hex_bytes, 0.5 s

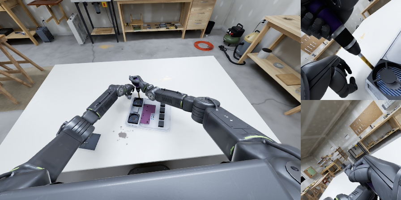R -144 492 515, -99 9 8, 8 -6 100, 0, tips 31 55 85, 17 32 58, 5 29 59, -7 24 58, -18 24 58. L -139 638 527, 7 98 16, -41 18 -90, 3, tips 15 -28 90, 15 -51 91, 5 -37 62, -8 -34 56, -18 -33 50. Base. Head -6 54. Camera 1453, 0 81 59, 100 0 0

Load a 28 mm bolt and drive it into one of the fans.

7EA808802800800800FFF80080080080B8018018008008008008008007F27FF8007FD7FC806800800800F72800800800800800800800800800800800800800800800800800800800800
